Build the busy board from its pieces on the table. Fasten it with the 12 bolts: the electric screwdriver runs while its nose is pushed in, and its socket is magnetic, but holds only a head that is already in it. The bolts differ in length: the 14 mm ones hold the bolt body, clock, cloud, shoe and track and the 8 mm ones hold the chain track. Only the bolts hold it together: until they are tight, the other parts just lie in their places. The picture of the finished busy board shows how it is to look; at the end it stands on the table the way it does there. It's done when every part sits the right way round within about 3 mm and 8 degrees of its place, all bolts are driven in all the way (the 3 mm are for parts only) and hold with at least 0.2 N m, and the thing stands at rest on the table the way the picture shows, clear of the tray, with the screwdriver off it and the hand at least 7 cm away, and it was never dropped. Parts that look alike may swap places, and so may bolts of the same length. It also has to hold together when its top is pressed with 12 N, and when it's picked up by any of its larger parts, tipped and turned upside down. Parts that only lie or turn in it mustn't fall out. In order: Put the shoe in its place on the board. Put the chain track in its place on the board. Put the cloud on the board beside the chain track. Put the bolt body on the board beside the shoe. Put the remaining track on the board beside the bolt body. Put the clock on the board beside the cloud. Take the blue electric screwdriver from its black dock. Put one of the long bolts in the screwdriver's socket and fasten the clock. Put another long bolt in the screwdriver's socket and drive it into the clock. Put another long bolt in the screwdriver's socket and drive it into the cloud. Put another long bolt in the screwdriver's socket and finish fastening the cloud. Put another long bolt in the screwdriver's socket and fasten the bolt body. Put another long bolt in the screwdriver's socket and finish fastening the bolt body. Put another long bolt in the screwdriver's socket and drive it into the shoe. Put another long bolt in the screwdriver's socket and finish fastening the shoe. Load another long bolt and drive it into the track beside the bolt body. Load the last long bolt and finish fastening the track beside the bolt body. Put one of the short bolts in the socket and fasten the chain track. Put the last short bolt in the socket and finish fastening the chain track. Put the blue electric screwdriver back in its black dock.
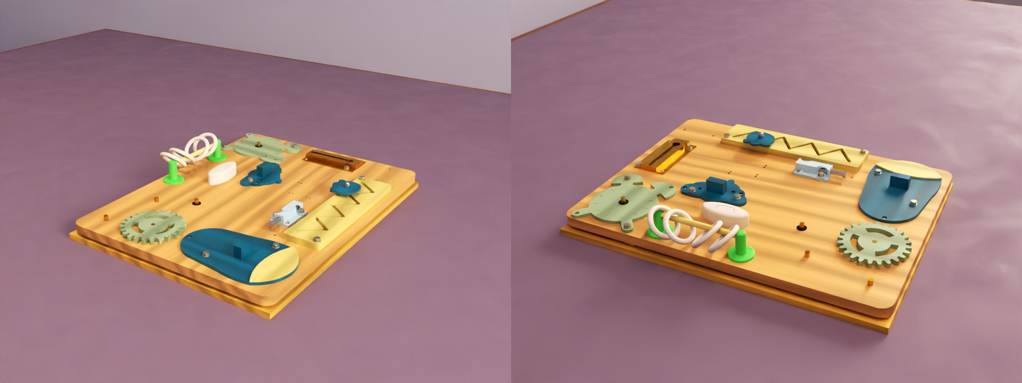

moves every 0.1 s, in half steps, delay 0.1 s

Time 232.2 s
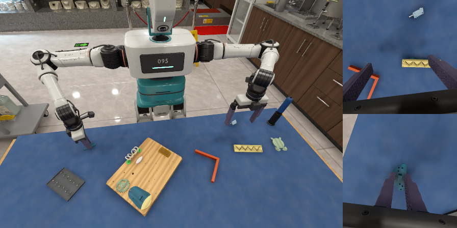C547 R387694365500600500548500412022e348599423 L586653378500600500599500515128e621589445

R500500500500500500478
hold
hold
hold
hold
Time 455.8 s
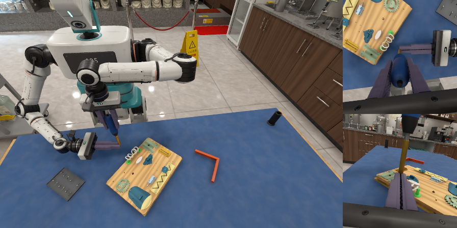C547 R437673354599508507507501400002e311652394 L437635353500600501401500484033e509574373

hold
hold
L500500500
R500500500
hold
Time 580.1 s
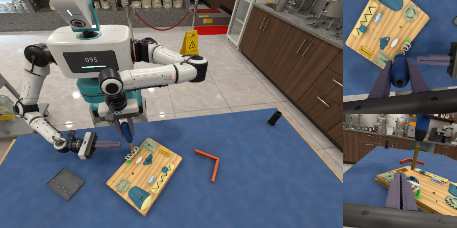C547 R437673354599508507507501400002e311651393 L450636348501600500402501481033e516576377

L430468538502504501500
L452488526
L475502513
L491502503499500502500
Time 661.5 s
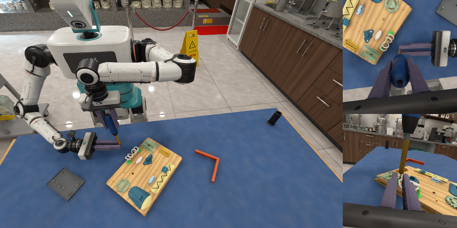C547 R437673354599508507507502400012e311652393 L437635353500600501401500484032e508576372

R487500499 L503480499
R474498500 L512476489
R469498497502500501500 L523480475
R476500489511502509500 L542498458
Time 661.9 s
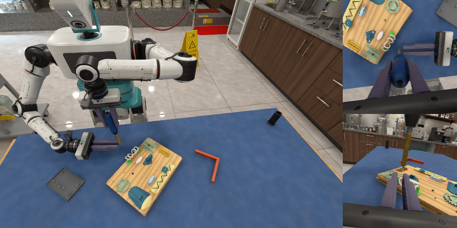C547 R432673354599509507507502400012e308650394 L439631351500600501401500484032e510574373

R481506481522506517500 L557516444
R478510471538512529500 L564524437
R471514464549516539500 L564524437498502499500
R462514459554522542500 L564524437
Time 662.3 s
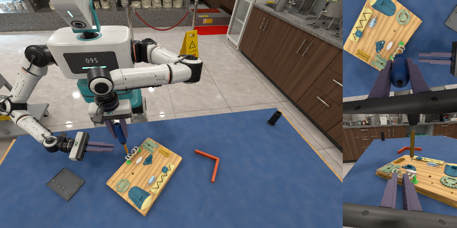C547 R427675348596528504496529404012e301639385 L452636338500600501401500484032e516579376

R461514461552524541500 L564524437
R465514466545524536500 L564524437e512510508
R472512473537524531500 L563524439
R481506481526518522500 L562524440
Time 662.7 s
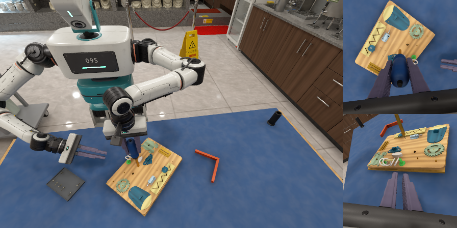C547 R420678340585552501468554422012e298622373 L467641324500600501401500485032e518582378

R486504484519512515500 L556526446
R485506483520516517500 L534528465
R479508477525522523500 L515526484
R471510472533532531500 L503514495
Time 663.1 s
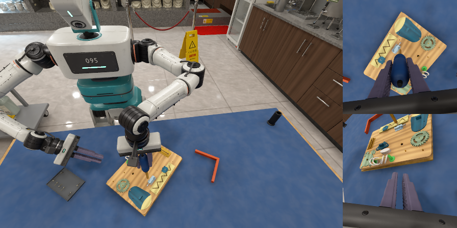C547 R416679336577564500451560437012e299616368 L475648316500600500401500485032e518585377

R465510466535540534500
R472508470528536530500
R478506479519528522500e515476476
R484504485514520516500
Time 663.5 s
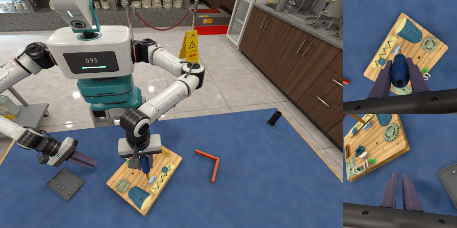C547 R409682330561579497425557465012e302609363 L475649315500600500401500485032e518586377

R486502489513518513500
R478506479516528520500
R467508469519542529500
R462508463521552535500
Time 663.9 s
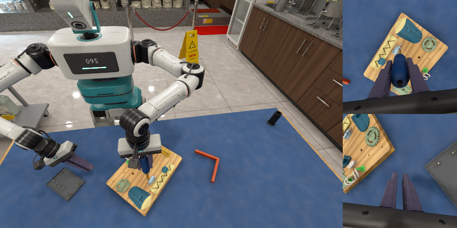C547 R404683325547588495412547490012e305606359 L475648315500600500401500485032e518586377

R458508461521558537500
R458508461519560536500
R461510465514556533500
R472518477508538524500
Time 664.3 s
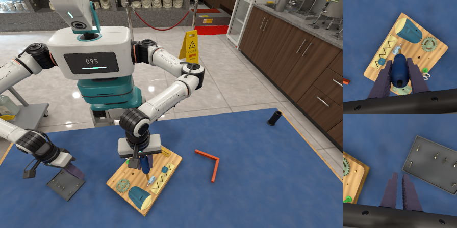C547 R395685317520598494409521535012e315603352 L475648315500600500401500485032e518586377

R486524489503520514500
R495516497501508506500
R498506499
hold
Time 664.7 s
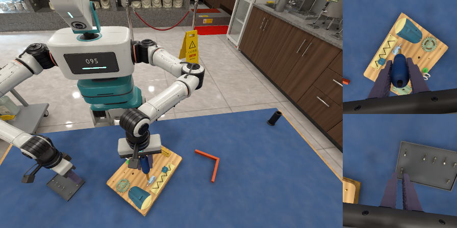C547 R393688315513599494411514544012e318603351 L475648315500600500401500485032e518586377

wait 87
L500500500
R498510496500502500500 L500504500
R497520491502504501500e508502498 L502510501
R497522491 L500508500
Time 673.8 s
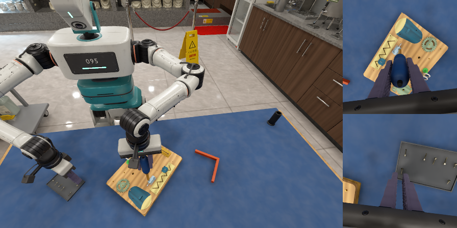C547 R393690314513599494412514545012e319604350 L475649315500600500401500485032e518586377

R499516494 L500504500
R497514498 L499502502
R498510499 L499502502
L500502500
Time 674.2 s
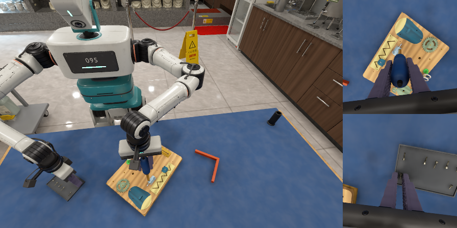C547 R392693313513599495412514545012e320605350 L475651316500600500401500485032e518586377

R500504500499500502488 L500502500
L500502500
hold
L500500500
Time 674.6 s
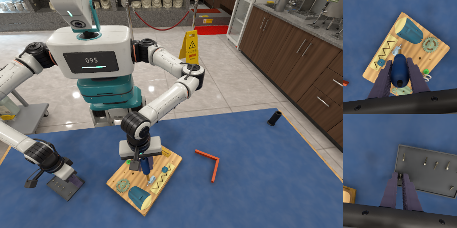C547 R392694313512599494412513545012e321605350 L475652316500600500401500485032e518587377

hold
hold
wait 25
L499500502
R497498501 L499504502
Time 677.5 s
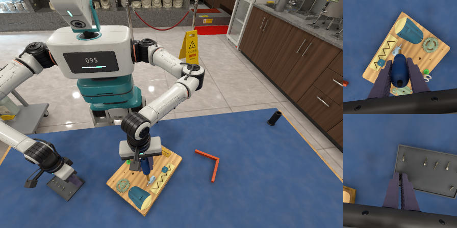C547 R392694313512599494412513545006e320605350 L475652316500600500401500485032e518587377

R497498501502500501500 L500506500
R496498500505502508500 L500506500
R496500500507502514500 L500508500
R494500501508500517500 L500510500
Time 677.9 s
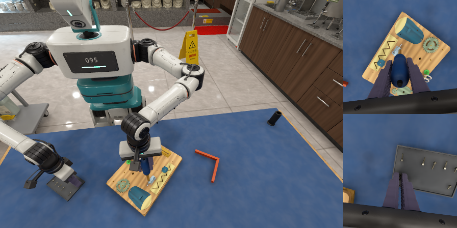C547 R391694313507600497412507546006e324605349 L475653316500600500401500484032e518587377

R494500501507498514500 L500510500
hold
R498502499501500503514
R499502497500500500505 L500508500
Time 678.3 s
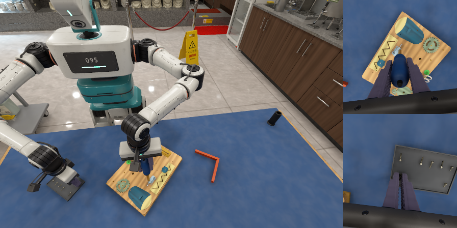C547 R391694314500600501411499546006e328604347 L475653316500600500401500484032e518587377

R501500498
hold
hold
L500508500
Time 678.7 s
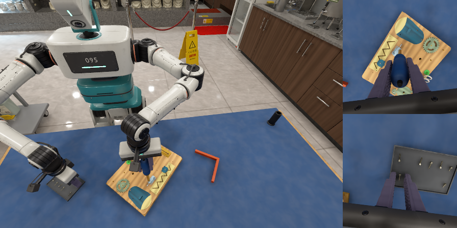C547 R390694314500600501411499546020e328605347 L475653315500600500401500484032e518588377

hold
hold
R502502504
R505502510 L500508500
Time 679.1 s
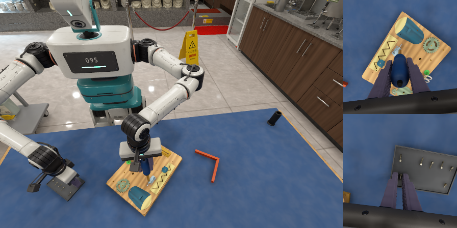C547 R391694314500600501411500546011e328605347 L475653315500600500401500484032e518588377

R507502512
R503504507 L500508500
hold
R500502500 L500508500
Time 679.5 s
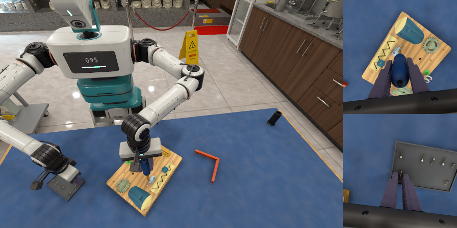C547 R392694315500600501411500546011e328605347 L475654315500600500401500484032e518588377

R501502498500500500496
hold
L500508500
R500502500500500500504
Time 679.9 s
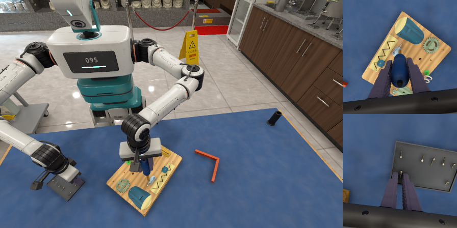C547 R392695315500600500411500546004e328605347 L475654315500600500401500484032e518588377

R500502500
hold
R499500497 L500508500
R498500496
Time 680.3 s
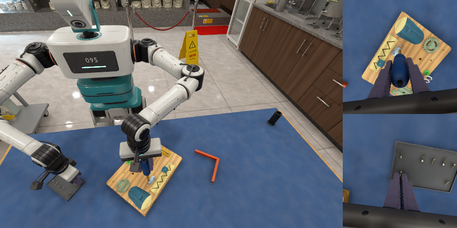C547 R392695315500600501411500546005e328605347 L475654315500600500401500484032e518588377

R497500493
R497500493
R499500494 L500508500
R499500497
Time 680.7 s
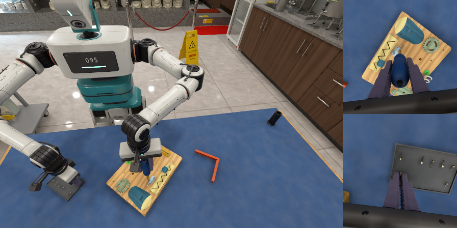C547 R391695314500600501411500546005e328605347 L475654315500600500401500484032e518588377

hold
R500500500500500500495
hold
L500508500
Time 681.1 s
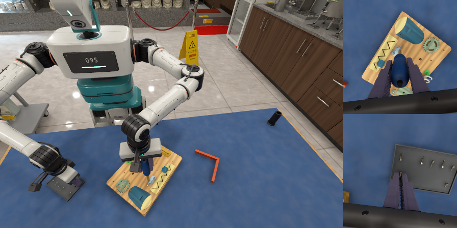C547 R391694314500600501411500546005e328605347 L475654315500600500401500484032e518588377

hold
hold
hold
hold
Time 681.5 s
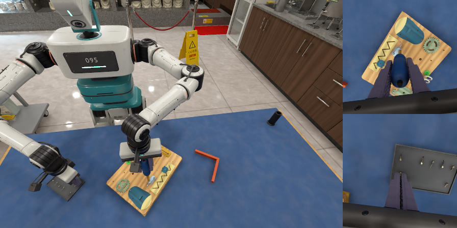C547 R391694314500600500411500546002e328605347 L475654315500600500401500484032e518588377

hold
hold
hold
hold
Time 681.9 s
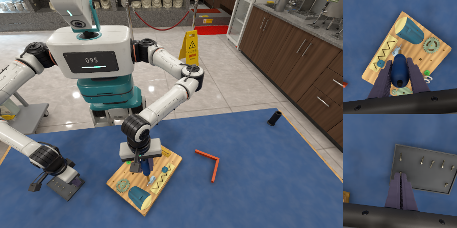C547 R391694314500600501411500546002e328605347 L475654315500600500401500484032e518588377

hold
L500508500
hold
hold
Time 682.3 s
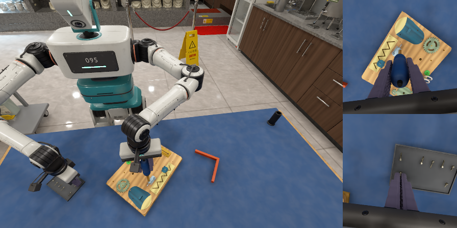C547 R391694314500600500411500546002e328605347 L475654315500600500401500484032e518588377

hold
L500508500
hold
hold
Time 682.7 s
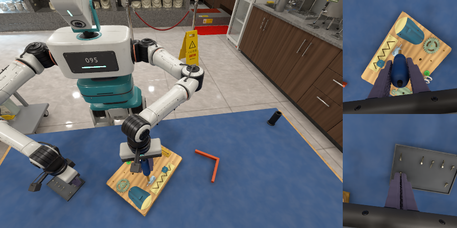C547 R391694314500600500411500546002e328605347 L475655315500600500401500484032e518588377

hold
hold
hold
hold
hold
hold
hold
hold
L500508500
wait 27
R501498498 L500506500499498502500
R501490498 L500500500499490502500
R503482502499496497500 L500496500500486500500
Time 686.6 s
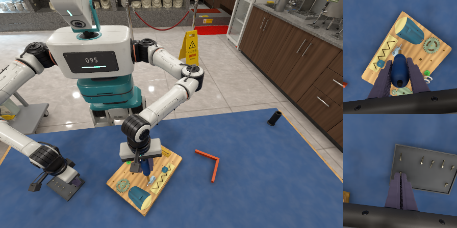C547 R391694314500600501411500546002e328604347 L475654316500600500401500483032e518588377

R511476509498486489500 L500492500
R524476518497472479500 L499486502
R538482529495454468500 L499478502
R546488539490444460500 L495474504
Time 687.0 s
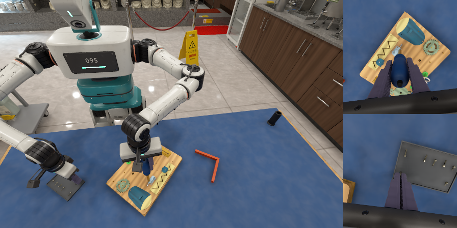C547 R395689317511599499406511531002e320604350 L475652316500600500402500478032e518587377

R548490543488442456500 L487470513
R548488540485444457500 L472464529500502500500
R542488534483450460500 L455464547
R534490529483460468500 L443468559500502500500
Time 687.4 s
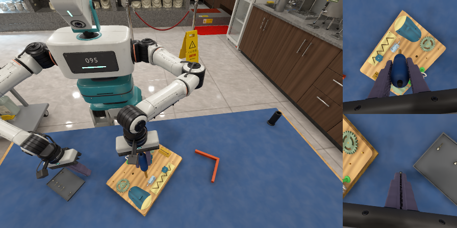C547 R406687325542591501410542487002e310609357 L471646320500600500402500479032e519584378

R523494520487474480500 L437470564502504501500
R517496514491482485500 L438470567e492478497
R520494517489480481500e485508512 L438470567502502501500
R527490525481472474500 L438468567502504501500
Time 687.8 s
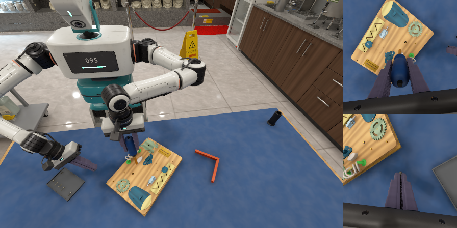C547 R411685330556583502423553465002e306611360 L457639334500600500402500480032e518580378

R538488534471462464500 L439466565
R540486538466460461500 L437468564500502500500
R533486531470470466500 L438470563500504500500
R525490521476478475500 L445476555
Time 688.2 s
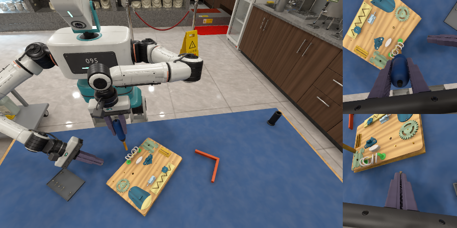C547 R419682337575567503451559436002e302618366 L444633349500600499401500483032e512575375

R517494514482486484500 L462492537502502501500
R516494515484488485500 L477504521
R524488522474482474500
R533484531463476465500
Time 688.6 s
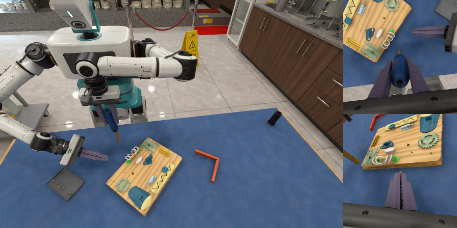C547 R423680341583555504468554422002e301624370 L436631356500600500401500484032e509574373

R538484537455476459500 L500498500
R541482540449478458500
R541480540446480455500
R537482535447484456500
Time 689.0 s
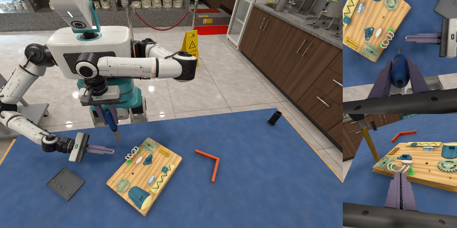C547 R432676349596529505497528404002e305642384 L436631356500600500401500484032e509574373

R527486529460490467500
R518490521474494478500
R510496511486496489500
hold
